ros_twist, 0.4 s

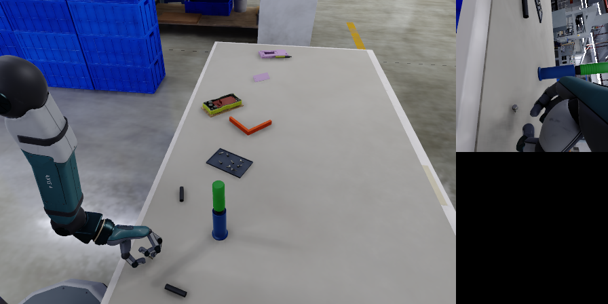R 99 -462 782, -38 -46 -80, 66 -74 11, 6, tips 18 31 107, 18 62 108, 6 43 74. Base. Camera -297 -730 1551, 74 10 -66, 14 -99 0

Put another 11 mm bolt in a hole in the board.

twist: {linear: {x: 0.024, y: 0.003, z: -0.002}, angular: {x: -0.44, y: 0.40, z: 0.34}}
gripper: {position: 0.007}
thumb: {thumb_x: 0.000, thumb_y: 0.000, thumb_z: 0.000}
index: {index_x: 0.000, index_y: 0.000, index_z: 0.000}
middle: {middle_x: 0.000, middle_y: 0.000, middle_z: 0.000}
cmd_vel: {linear: {x: 0.000, y: 0.000}, angular: {z: 0.000}}
